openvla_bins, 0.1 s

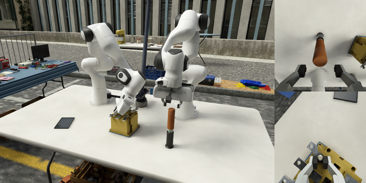R -135 123 1242, -58 78 22, -17 -38 91, 11. L 182 70 1050, 0 94 34, -93 -12 34, 60. Camera 689, 0 -94 -35

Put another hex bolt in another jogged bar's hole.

128 128 128 126 127 131 1 128 128 128 128 128 128 192
